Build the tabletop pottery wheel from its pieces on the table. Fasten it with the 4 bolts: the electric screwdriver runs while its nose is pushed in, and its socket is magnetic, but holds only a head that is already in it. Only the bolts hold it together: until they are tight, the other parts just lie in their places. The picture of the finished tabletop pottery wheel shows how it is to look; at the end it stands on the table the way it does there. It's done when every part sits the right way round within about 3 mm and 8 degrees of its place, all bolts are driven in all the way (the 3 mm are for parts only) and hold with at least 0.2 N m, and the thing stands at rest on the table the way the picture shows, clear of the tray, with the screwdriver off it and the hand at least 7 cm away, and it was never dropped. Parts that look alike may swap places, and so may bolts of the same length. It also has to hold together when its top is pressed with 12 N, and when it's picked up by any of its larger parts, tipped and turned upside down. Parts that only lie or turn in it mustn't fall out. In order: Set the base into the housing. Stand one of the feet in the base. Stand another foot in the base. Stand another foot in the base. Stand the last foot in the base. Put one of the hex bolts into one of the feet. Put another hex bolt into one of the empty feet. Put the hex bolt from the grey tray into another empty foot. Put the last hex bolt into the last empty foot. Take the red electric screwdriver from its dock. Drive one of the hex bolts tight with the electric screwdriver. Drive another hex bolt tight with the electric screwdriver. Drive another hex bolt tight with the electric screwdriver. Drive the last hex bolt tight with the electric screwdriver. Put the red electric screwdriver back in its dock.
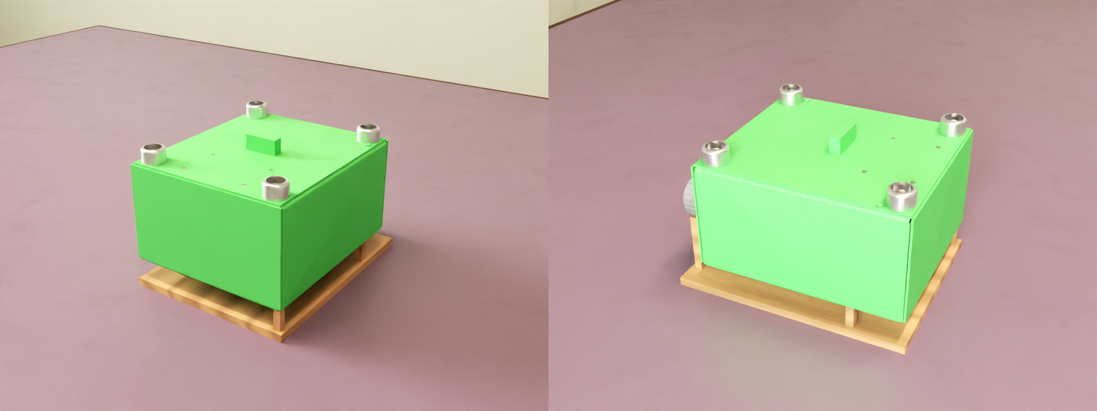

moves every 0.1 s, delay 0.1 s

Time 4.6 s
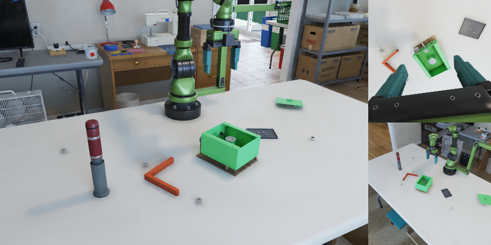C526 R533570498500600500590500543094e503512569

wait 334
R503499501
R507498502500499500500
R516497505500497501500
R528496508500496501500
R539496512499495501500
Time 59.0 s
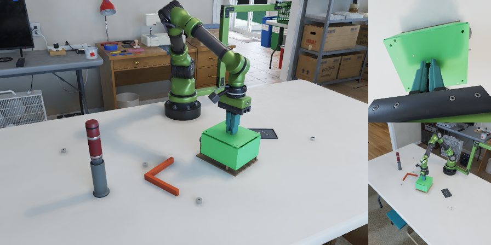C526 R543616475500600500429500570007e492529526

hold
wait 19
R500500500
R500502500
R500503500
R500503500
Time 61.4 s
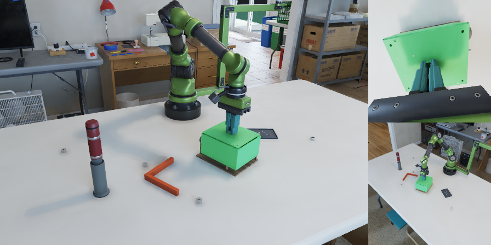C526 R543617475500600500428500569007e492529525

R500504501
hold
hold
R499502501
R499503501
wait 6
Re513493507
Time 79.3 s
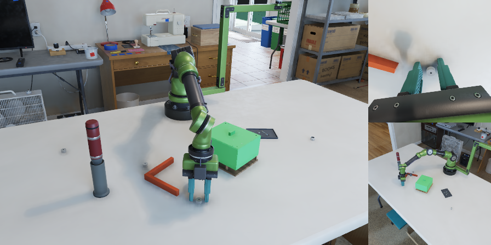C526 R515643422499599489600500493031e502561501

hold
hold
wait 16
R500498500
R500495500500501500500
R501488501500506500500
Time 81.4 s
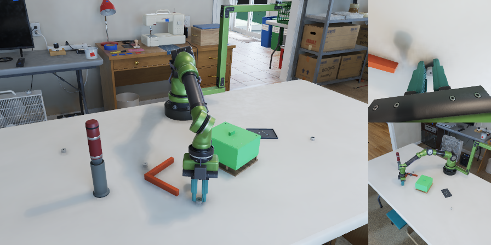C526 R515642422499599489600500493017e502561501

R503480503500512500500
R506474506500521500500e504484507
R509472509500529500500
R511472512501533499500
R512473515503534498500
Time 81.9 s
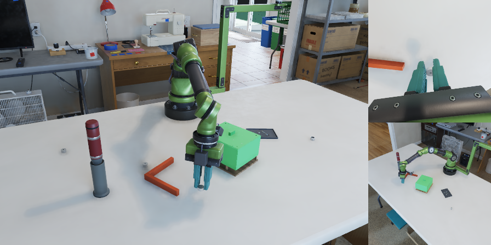C526 R518630425495599490590500457017e506552505

R512476516506532495500
R513480515508529492500
R513484515510526488500
R513487515511523484500
R512489515511521481500
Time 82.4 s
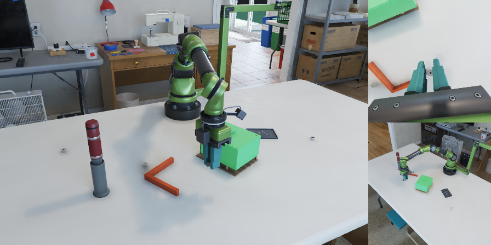C526 R525619434508600505554499416017e506549507

R511491514510519480500
R511493513508518480500
R511494512506518480500
R511493513504519480500
R511494513503518479500
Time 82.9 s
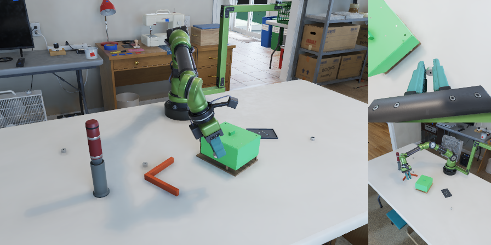C526 R531615440544589510523499403017e497545510

R511495513502518479500
R511496512501517479500
R512497512499516479500e474490516
R512497513498514478500
R513496515497510477500e476499510
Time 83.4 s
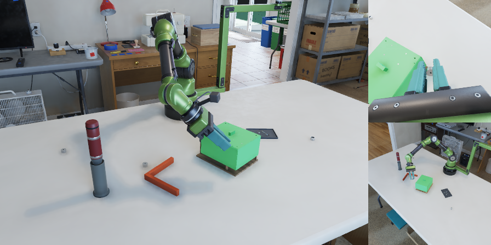C526 R538612448578562489487499401017e481536521

R513497515496507476500e482505503
R513499515495504476500e485512496
R513499515495501476500e487517490
R511501512495500480500e491518488
R507503509496501485500e495516489
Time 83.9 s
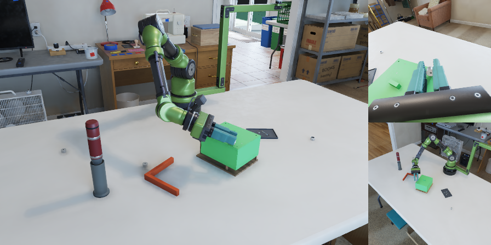C526 R544611456595522478478500403017e473542518

R504504506498500491500
R501504502e503505494
R500503500
R501502500e507499498
R500502500
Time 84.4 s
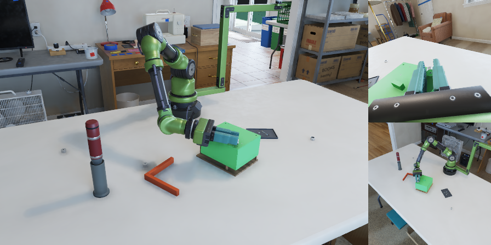C526 R546613458597511477477500403017e474545516

hold
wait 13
R499501500500500500515
R499501500500500500509
hold
R500501500
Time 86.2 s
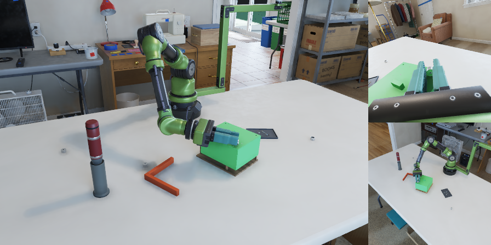C526 R546613458597510477477499403017e474545516

hold
hold
hold
R500500500501500503500
R500500499501500506500
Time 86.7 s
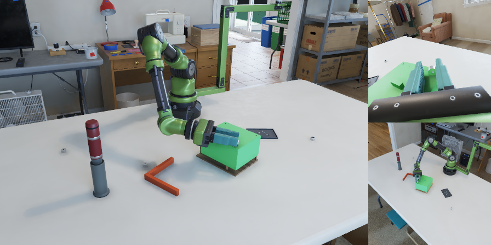C526 R546613458597511477477500403026e475545516

R501500499502500511500
R502501499504500516500
R503501500505500521500
R502502500506500525500
R502502500506500526500
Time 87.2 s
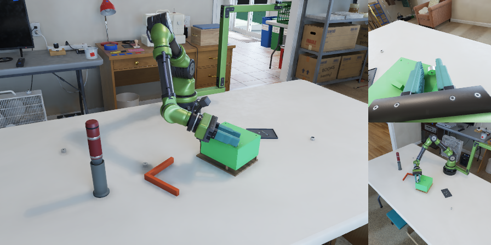C526 R547614458589540479478500403026e488532522

R502501499506500526500
R502501499506500526500
R501502500506500526500
R501503500506501526500
R501502500506501526500
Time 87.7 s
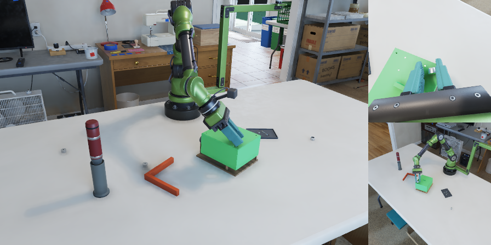C526 R548615458560579487478500402026e505525529

R501503500506500526500
R500504499506500526500
R500503499505501526500
R500502500505501525500
R500502500505500523500
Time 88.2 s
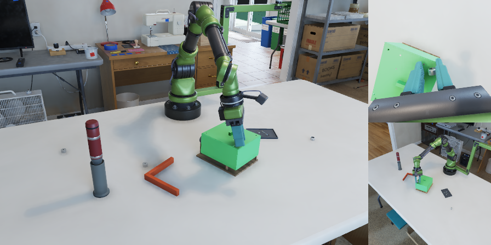C526 R548616457520598495478500403026e519528529

R499502500505500521500
R499502500503500515500
R500502500502500509500
R500501500501500504500
hold
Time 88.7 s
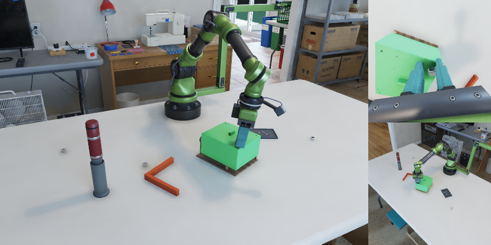C526 R548617457487599503477500403026e531536526

R500500500
R500500500500500500500
hold
R500500500
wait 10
R500500500500500500474
hold
hold
hold
hold
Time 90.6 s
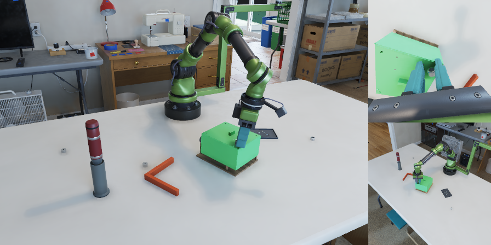C526 R548617457486599503477500403017e531536526

hold
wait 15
R500499500500500499500
R500498500499500497500
R500496500498500493500
R500495500497500488500
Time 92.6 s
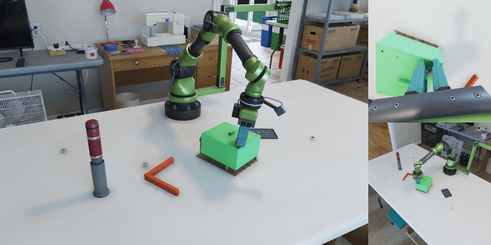C526 R548616457492600501477499403016e529534527

R500495500496499481500
R500495499496499476500
R501495499495500474500
R501496499494500474500
R500497498494500474500
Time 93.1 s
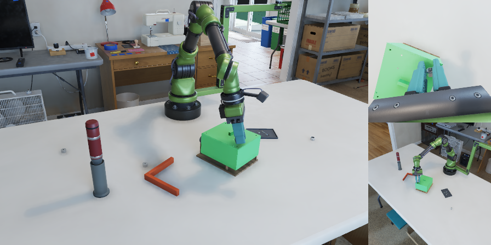C526 R548614457529595493478500402016e517527529

R500498498494500474500
R500498498494500474500
R499498498495500474500
R498498498495500473500
R499498498494500473500
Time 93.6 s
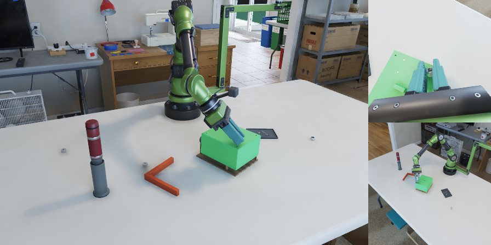C526 R548613456570569484478500403016e501526528

R499499498494500474500
R498499498494500474500
R498499498494500476500
R498500498494500479500
R498502499496500484500
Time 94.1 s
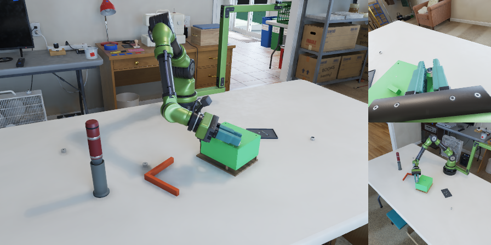C526 R547612455595524478477500403016e481540517

R499503499498500490500e483520491
R501504500499500495500
R501504501
R500503501
hold
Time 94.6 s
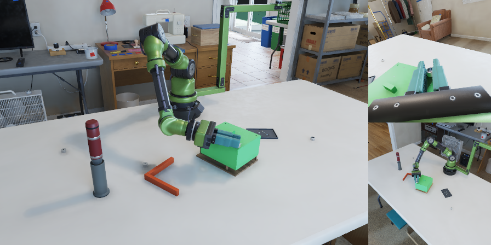C526 R547614455596514477477500403016e476546515

hold
R500501499
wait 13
R499501500500500500514
R499501500500500500512
hold
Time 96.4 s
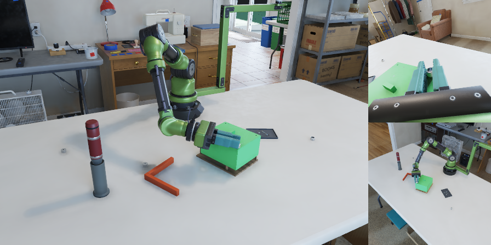C526 R546614454596513477477500403016e476546514

hold
hold
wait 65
R500499500
R500496500
R497493501500499502500
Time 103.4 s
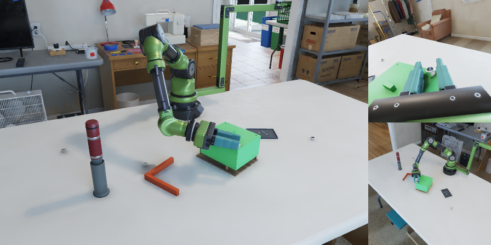C526 R546614454596514477477500403028e476545515

R490491502501499506500
R480490502502499511503
R469492503504498517500
R459495504505497522500
R453498505505497525500
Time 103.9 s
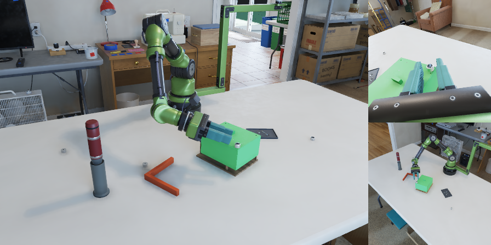C526 R535610456592534481480500402031e480534523

R450502506504497526500
R450505505504497526500
R450508505505497527500
R449511505505497527500
R449514506504497527500
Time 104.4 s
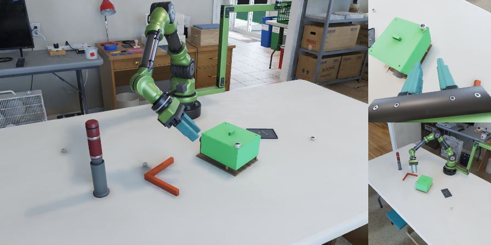C526 R508612459565575490485500401031e486527529

R450517507503497527500
R453521507503496528500
R456526505503496527500
R460529504502497525500
R468529504502498521500
